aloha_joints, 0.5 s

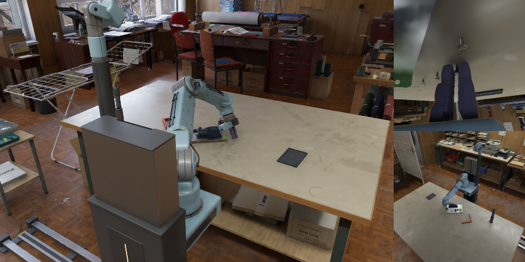R joints -34 64 -40 73 -7 73 84, 656 68 778, -10 -43 -90, 98 -21 -1, 6. Torso joints 432. Base. Camera -696 -570 1543, 75 49 -44, 54 -84 -2
[-0.589, 1.112, -0.700, 1.274, -0.131, 1.276, 1.471, 0.09, 0.432, 0.000, 0.000, 0.000]

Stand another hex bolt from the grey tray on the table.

[-0.594, 1.114, -0.705, 1.274, -0.134, 1.275, 1.477, 0.30, 0.432, 0.000, 0.000, 0.000]
